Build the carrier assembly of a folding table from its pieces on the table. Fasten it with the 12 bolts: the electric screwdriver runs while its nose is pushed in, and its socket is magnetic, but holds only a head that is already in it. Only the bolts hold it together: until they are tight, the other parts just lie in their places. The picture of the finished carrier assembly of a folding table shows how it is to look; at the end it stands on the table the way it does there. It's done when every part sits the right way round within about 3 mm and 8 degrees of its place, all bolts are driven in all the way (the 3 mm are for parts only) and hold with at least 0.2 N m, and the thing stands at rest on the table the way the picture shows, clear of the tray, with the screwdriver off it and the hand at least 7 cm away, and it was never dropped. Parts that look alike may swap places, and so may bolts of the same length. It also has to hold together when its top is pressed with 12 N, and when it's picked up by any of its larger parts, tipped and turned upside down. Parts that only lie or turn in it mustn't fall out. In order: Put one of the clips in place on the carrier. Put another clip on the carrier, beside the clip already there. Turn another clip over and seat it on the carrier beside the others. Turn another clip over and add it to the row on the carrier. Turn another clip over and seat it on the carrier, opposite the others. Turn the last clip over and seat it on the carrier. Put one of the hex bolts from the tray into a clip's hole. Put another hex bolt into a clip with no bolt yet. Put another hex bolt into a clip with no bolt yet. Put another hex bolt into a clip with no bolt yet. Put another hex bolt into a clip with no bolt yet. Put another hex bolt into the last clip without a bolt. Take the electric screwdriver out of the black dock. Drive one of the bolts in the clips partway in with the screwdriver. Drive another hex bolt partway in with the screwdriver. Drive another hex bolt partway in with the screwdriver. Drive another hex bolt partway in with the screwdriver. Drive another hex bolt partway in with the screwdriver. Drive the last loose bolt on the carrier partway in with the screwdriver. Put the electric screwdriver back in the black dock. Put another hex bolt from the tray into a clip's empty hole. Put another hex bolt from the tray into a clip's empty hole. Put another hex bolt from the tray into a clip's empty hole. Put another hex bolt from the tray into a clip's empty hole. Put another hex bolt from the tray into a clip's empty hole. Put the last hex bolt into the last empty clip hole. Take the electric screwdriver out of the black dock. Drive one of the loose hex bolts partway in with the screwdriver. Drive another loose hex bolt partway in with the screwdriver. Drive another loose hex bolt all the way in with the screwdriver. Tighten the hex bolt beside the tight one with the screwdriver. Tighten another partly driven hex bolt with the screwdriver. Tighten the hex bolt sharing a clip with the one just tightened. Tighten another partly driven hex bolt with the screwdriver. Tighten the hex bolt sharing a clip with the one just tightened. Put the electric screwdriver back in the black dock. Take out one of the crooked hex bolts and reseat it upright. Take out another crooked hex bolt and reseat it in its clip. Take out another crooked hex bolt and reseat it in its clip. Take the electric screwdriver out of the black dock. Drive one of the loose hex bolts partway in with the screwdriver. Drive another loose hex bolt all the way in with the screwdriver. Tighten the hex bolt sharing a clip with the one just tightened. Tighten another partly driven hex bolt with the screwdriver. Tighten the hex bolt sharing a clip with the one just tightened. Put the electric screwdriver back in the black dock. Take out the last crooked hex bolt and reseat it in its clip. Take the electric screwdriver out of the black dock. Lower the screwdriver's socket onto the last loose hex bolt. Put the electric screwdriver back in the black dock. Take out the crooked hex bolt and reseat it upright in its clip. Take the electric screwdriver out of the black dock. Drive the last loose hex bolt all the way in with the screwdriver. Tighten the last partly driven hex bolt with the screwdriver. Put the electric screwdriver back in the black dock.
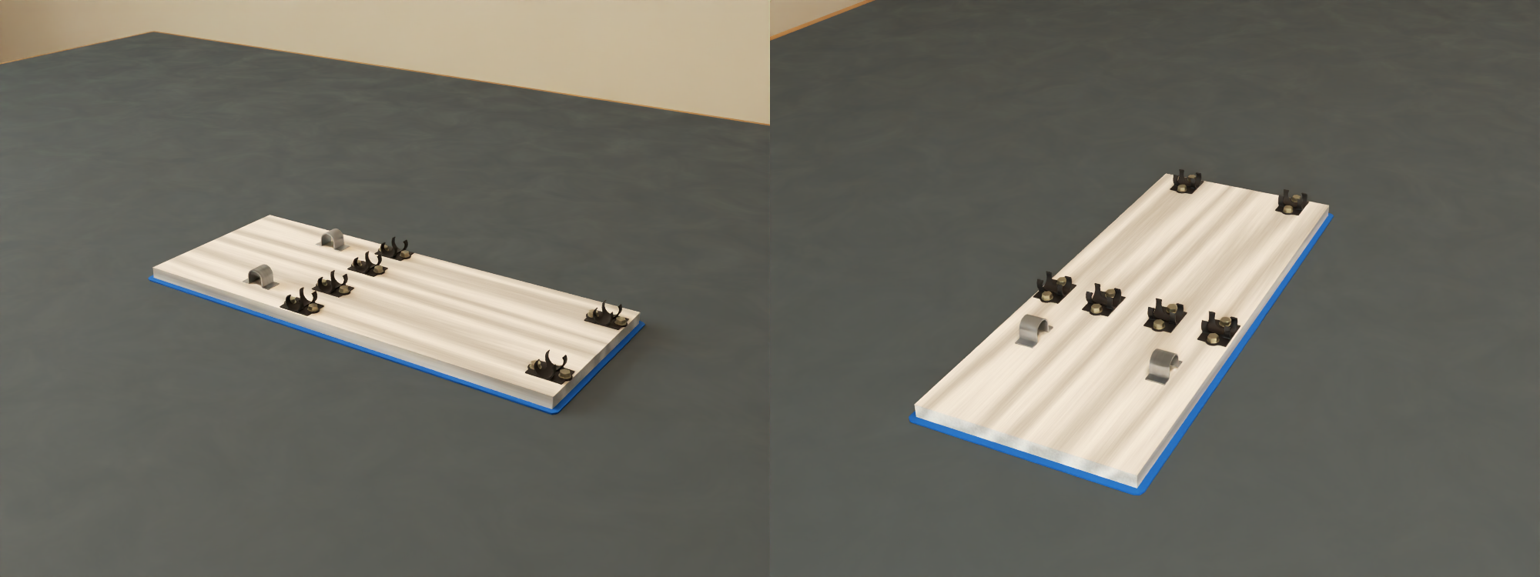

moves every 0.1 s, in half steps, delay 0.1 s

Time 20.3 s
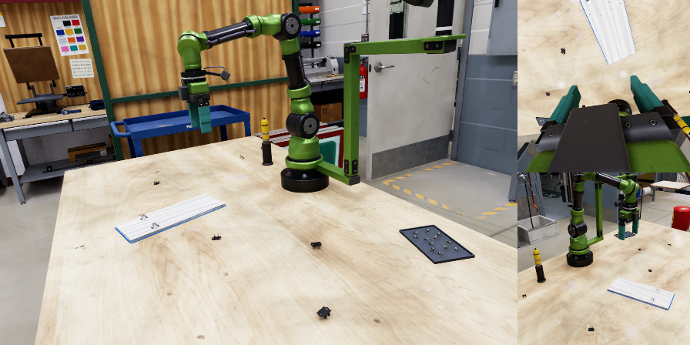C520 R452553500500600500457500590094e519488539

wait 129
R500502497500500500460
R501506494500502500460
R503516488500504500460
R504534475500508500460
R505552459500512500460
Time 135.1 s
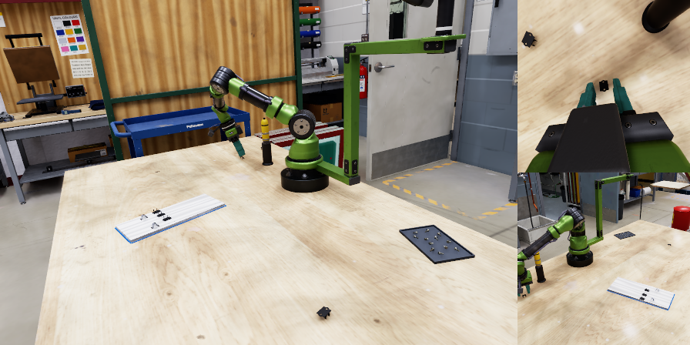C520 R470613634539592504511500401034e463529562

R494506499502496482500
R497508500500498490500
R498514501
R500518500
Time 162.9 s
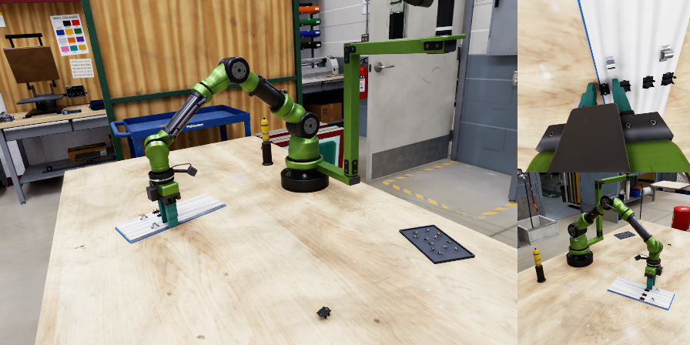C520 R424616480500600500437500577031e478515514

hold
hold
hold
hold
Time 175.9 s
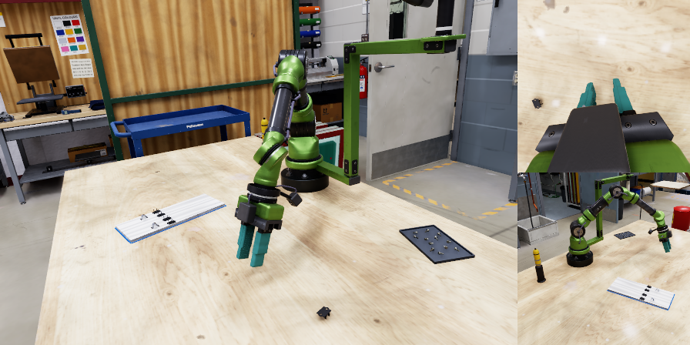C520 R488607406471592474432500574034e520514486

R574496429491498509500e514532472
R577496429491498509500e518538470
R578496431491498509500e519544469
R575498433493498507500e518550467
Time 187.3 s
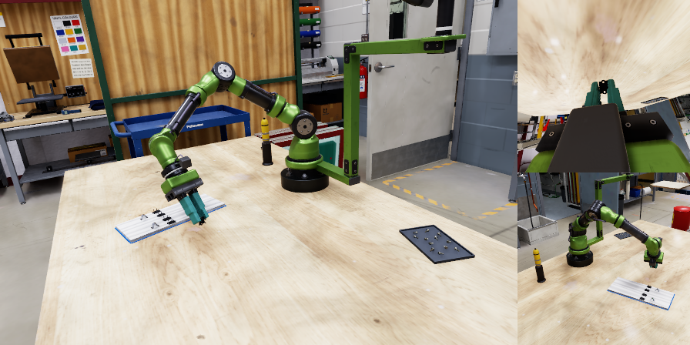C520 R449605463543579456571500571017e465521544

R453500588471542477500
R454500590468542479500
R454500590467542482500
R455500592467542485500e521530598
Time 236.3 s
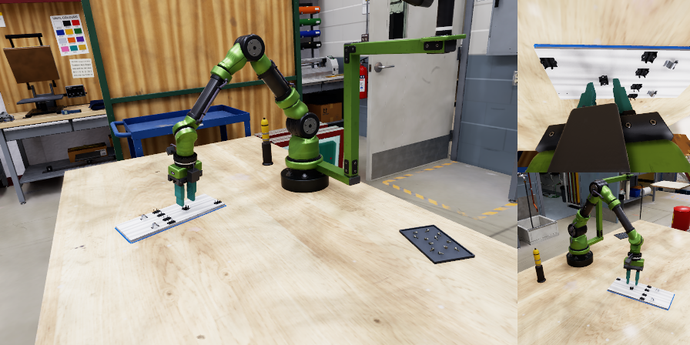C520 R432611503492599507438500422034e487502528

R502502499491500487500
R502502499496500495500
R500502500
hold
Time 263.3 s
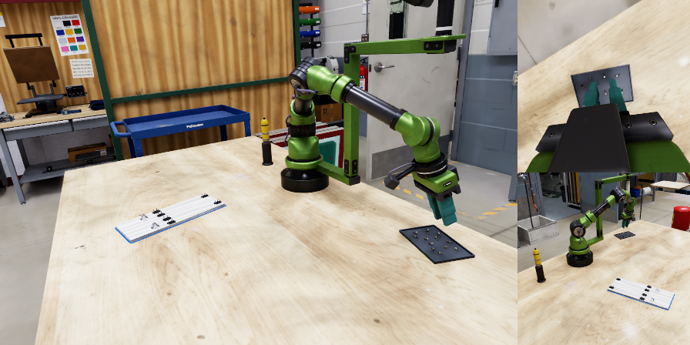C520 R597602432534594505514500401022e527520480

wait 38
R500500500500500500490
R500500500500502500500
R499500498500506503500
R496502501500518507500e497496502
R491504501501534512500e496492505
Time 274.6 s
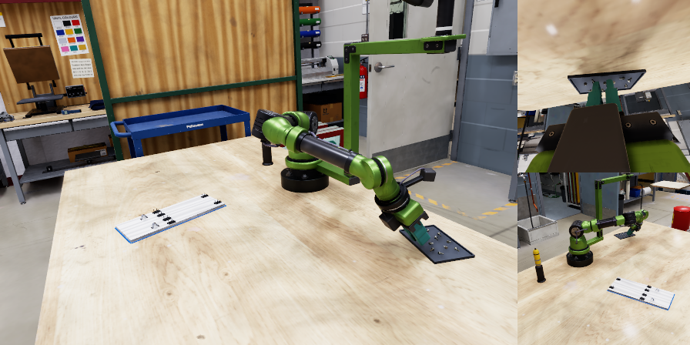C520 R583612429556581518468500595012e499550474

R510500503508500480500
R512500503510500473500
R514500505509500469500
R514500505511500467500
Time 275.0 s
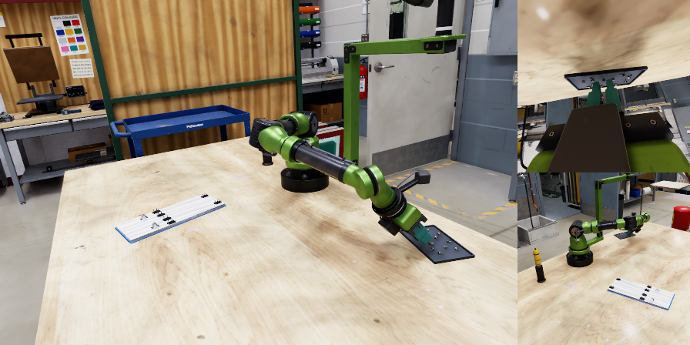C520 R586612430568570523468500595012e496558475

R516498505511500467500
R516500505511500467500
R514500505511500467500
R514500505511500470500
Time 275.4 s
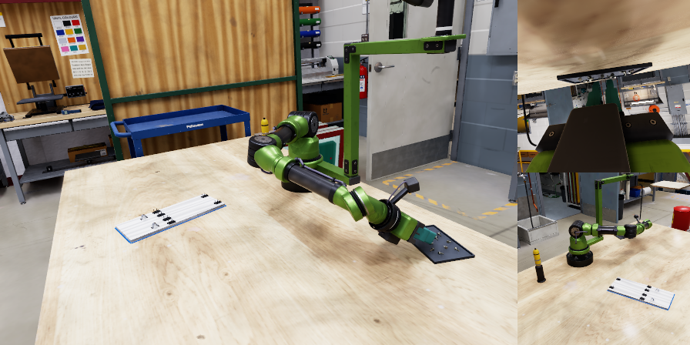C520 R589612431582549528468500595012e494571475

R511500505508500477500
R507502503505500484500
R503504500503500490500
R503506500
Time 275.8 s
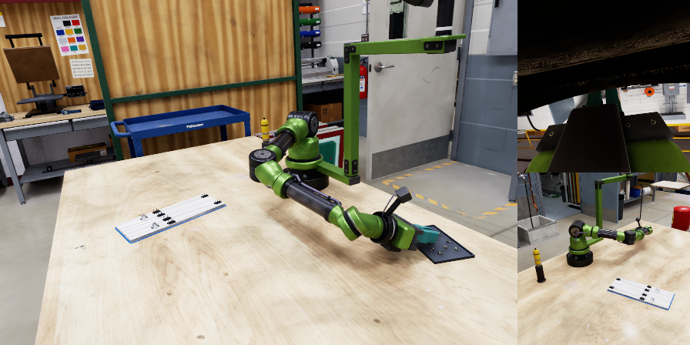C520 R591612432589534530468500595012e494578476

R501508502
R501510502
R500508500
hold
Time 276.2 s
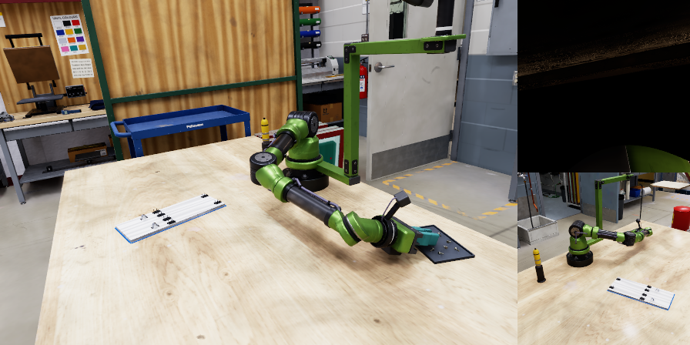C520 R591614432589534530468500595012e495578476

R500502500
hold
hold
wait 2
Re525396477
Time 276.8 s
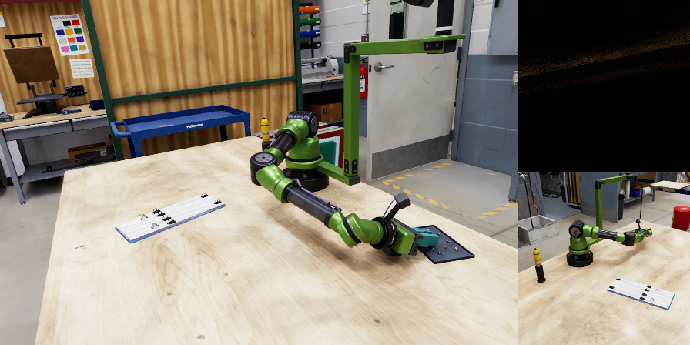C520 R591614432589534530468500595012e495579476

hold
hold
hold
hold
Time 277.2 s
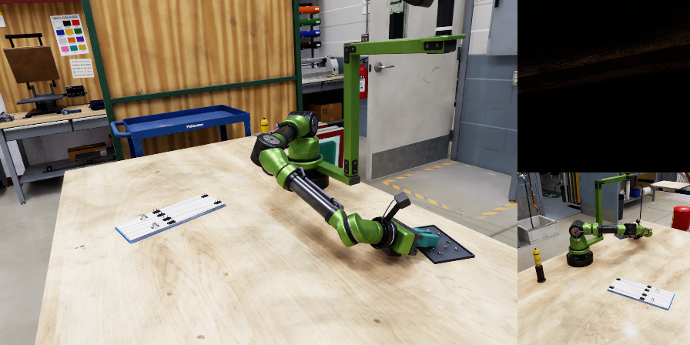C520 R591615432589534530468500595012e498565473

hold
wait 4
R500500500500500500488
hold
hold
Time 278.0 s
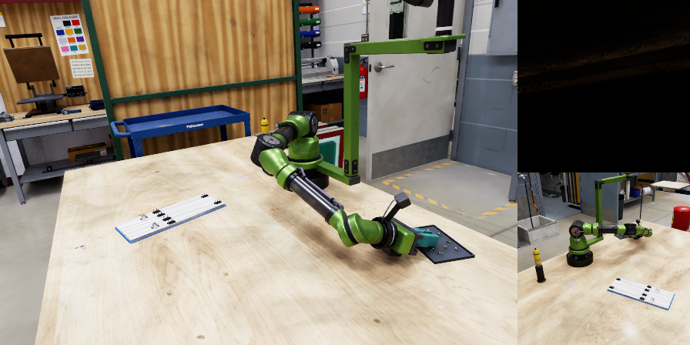C520 R591614432589534530468500595009e498566473

hold
hold
hold
hold
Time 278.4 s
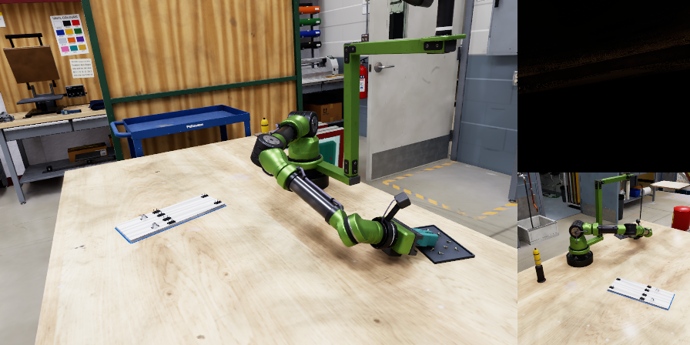C520 R591614432589534530468500595006e498566473

hold
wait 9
R500498500
R500492500
R498480501
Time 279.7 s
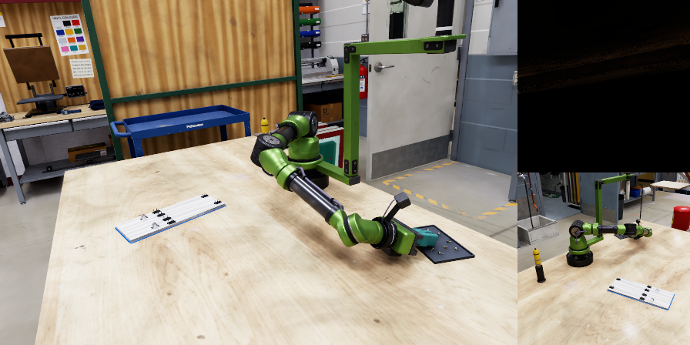C520 R591614432589534530468500595006e498565473

R497468500
R487468499498500504500
R469478498497498510500
R446488497494498519500
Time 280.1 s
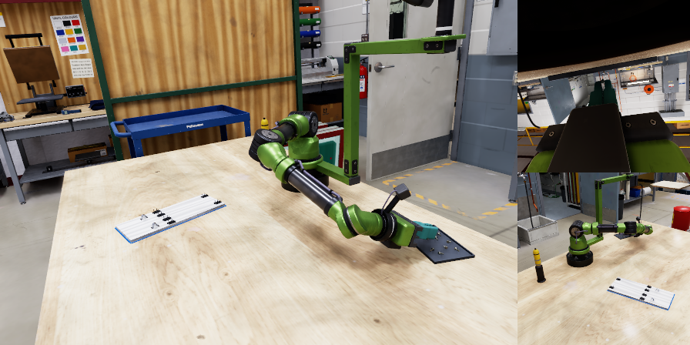C520 R589608432589536530468500595006e496559475

R425496495492500526500
R409498497489500533500
R400498495489498535500
R398498495489498535500e482440530
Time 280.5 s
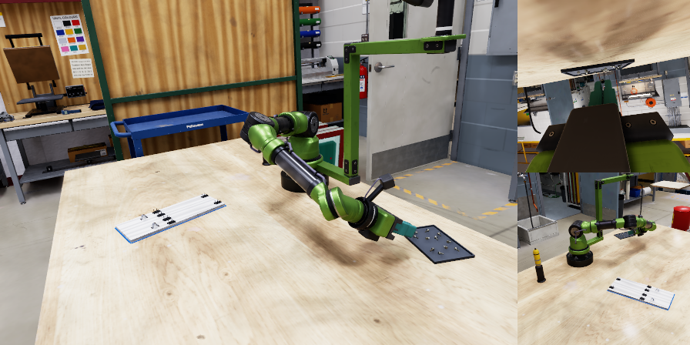C520 R572607431579555527468500595006e491545480

R397500498489498535500
R398502499489498535500
R400500501489498533500
R401500503489498533500
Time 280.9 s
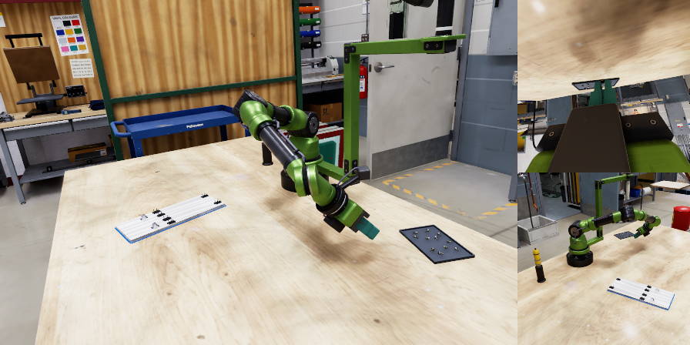C520 R550607431562575522467500594006e488533486

R400500505489496533500e492460530
R400500508489496530500
R401500510490498527500
R403502513490496527500
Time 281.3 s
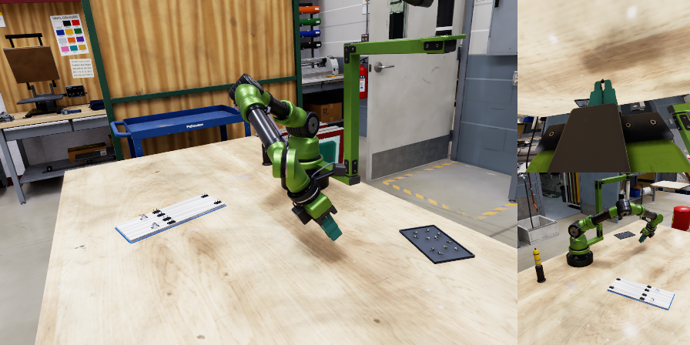C520 R529607432543589516465500594006e487525493

R403502516492496526500
R404500520493496525500
R406498524492496523500
R407500528491494521500
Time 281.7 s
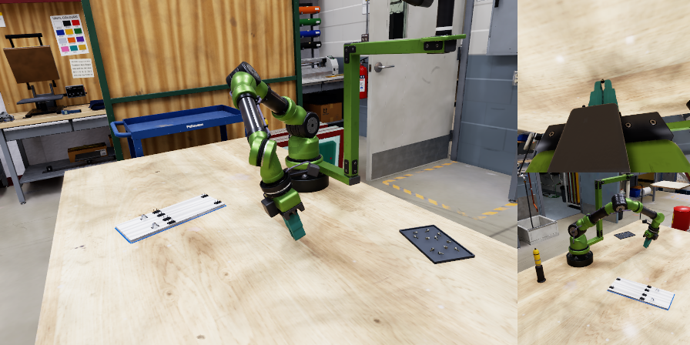C520 R508607436526596511462500593006e485518501

R406500534491494519500e483478542
R407500535493494517500
R408500537495494516500
R409500541493492515500
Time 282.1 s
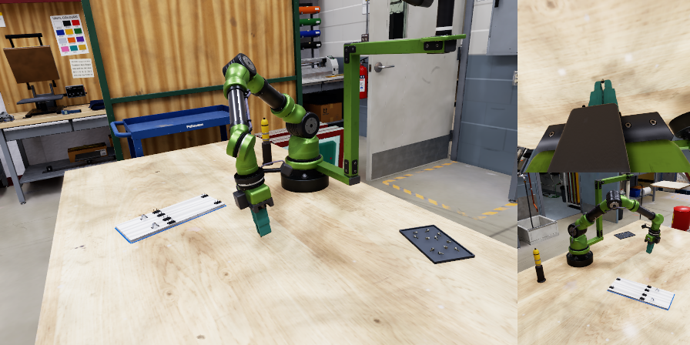C520 R488607443512599505458500591006e483514509

R411500544494492512500
R411500547495492511500
R410502550495492511500e481494546
R411500552495492511500
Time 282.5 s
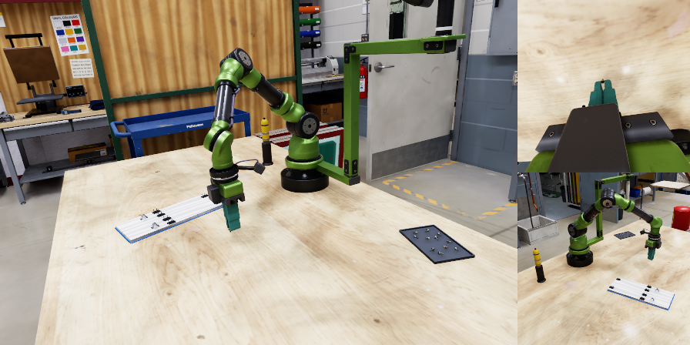C520 R468607452503600501453500588006e479511519

R414500555496492508500
R412500559497490507500
R413502560498490504500
R414500562498490504500
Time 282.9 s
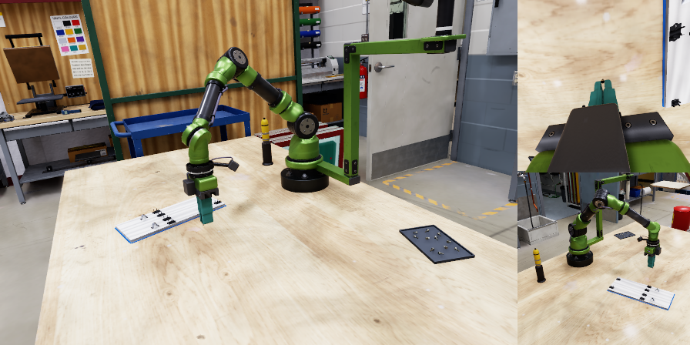C520 R449607464497600498447500585006e476511529

R415500564498490504500e480510547
R415498567498490504500
R418500567500490503500
R424500562500490503500
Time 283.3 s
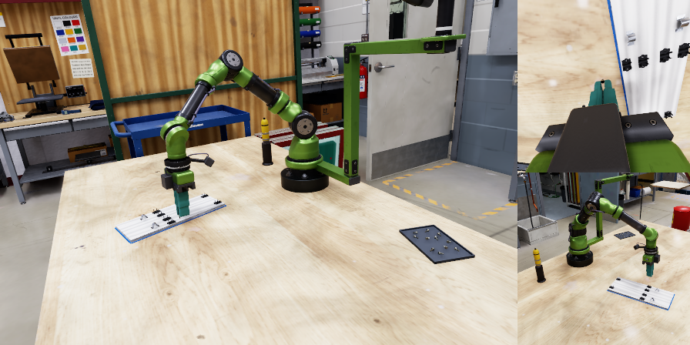C520 R431607478495600496441500581006e472513538

R438500550500492503500
R455504537
R475512520500498500500
R489516508500498500500
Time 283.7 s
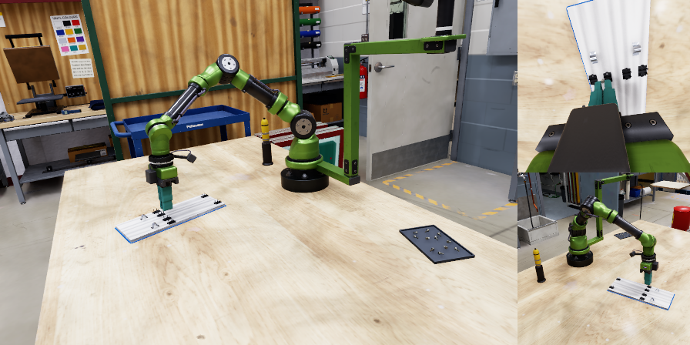C520 R419608488494600496437500578005e469516542

R497516502
R500510500
R500504500
hold
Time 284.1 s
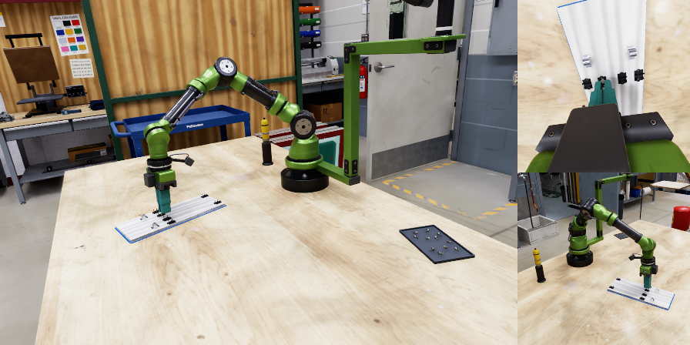C520 R418611489494600496436500577005e468517542

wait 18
R500500503
R499502508
R497502520
R496502528
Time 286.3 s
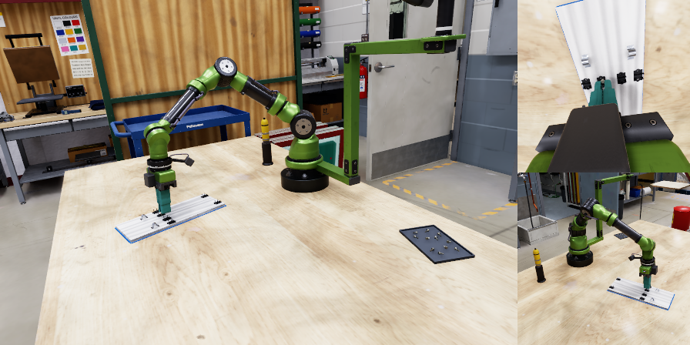C520 R418611490494600496436500577005e468517543

R494504536
R493504537
R495504531
R498502521
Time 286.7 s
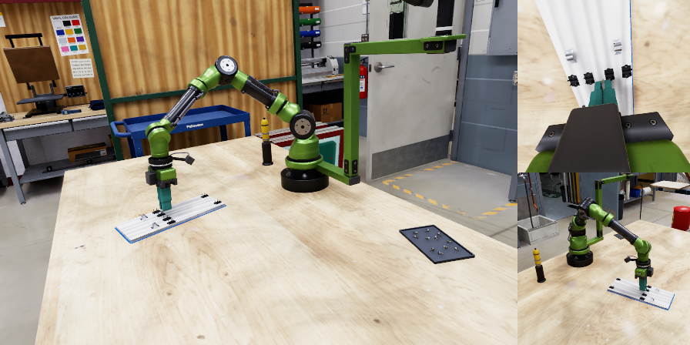C520 R417612497494600495436500577005e469516547

R498504511
R498508504
R500512500
R500510500
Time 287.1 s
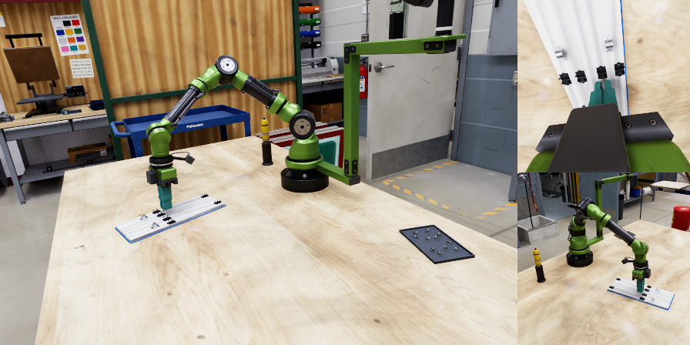C520 R417613499494600496436500577005e469517548

R500508500
hold
hold
hold
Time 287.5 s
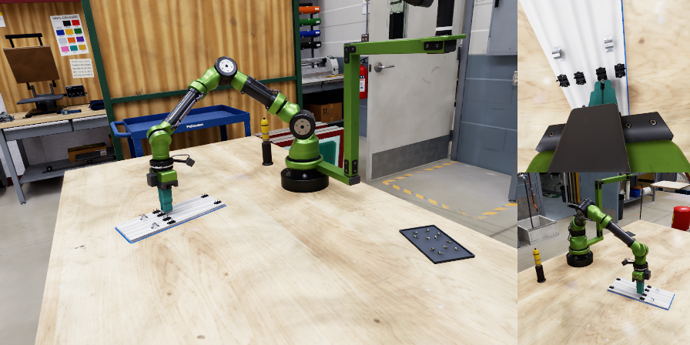C520 R417614499494600496436500577005e468517548

hold
R500500500
Re516478461
hold
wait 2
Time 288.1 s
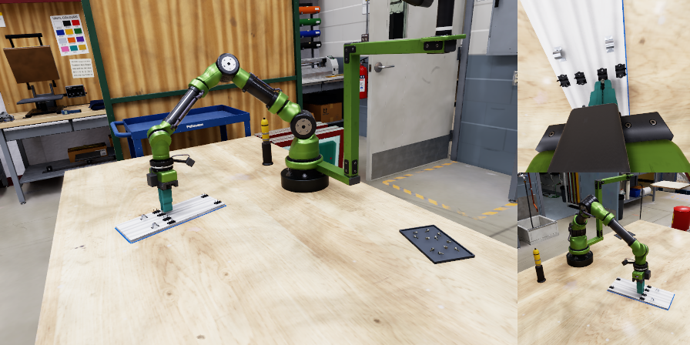C520 R417614499494600496436500577005e471514543

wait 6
R500502500
R500504500
R500506500
hold
R500508500
hold
hold
hold
Re501498487
hold
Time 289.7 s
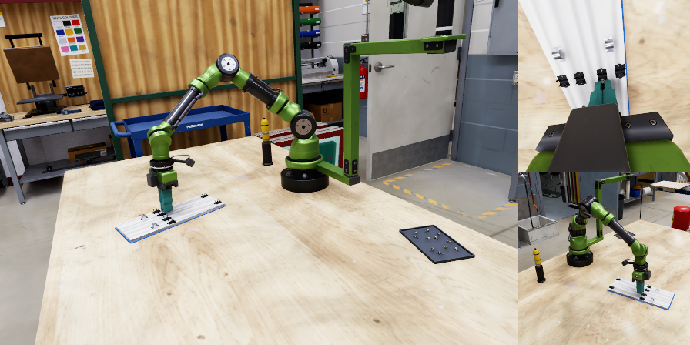C520 R417615499494600495436500577005e471514542

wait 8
R500506500
R500504500
R500502500
R502502499500504500500
R502500499500506500500
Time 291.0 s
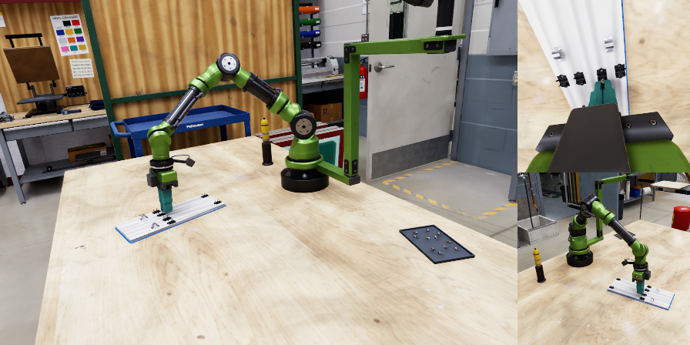C520 R417615499494600496437500578005e471514541

R502500499500506500500
R500502500500504500500
R500506500
R500506500
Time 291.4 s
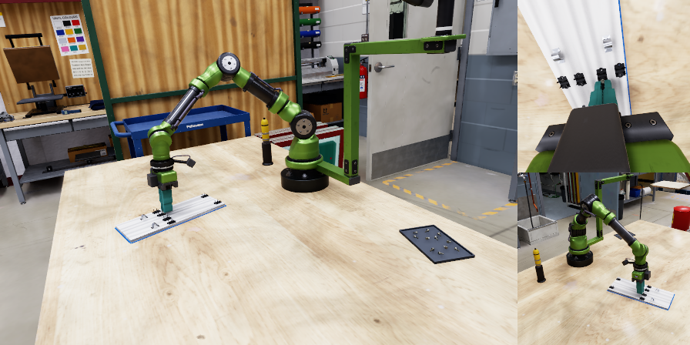C520 R417615499494600496440500580005e471514541

hold
hold
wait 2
Re508492480
hold
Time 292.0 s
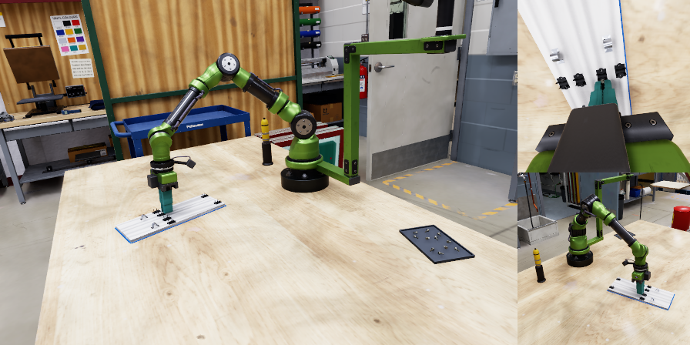C520 R417615499494600496439500580005e472513539

hold
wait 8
R500502500
R500504500
R500506500
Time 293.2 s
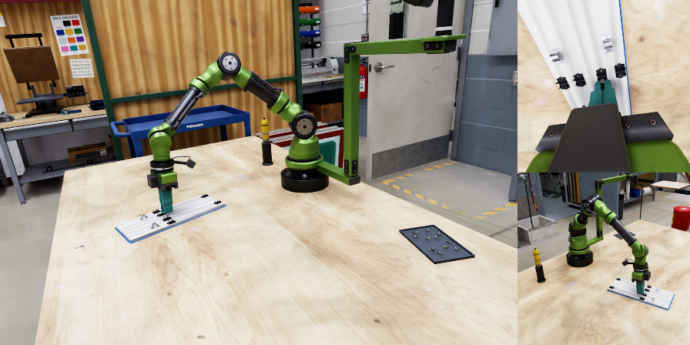C520 R417616499494600496440500580005e472513538

hold
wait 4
Re502498486
hold
hold
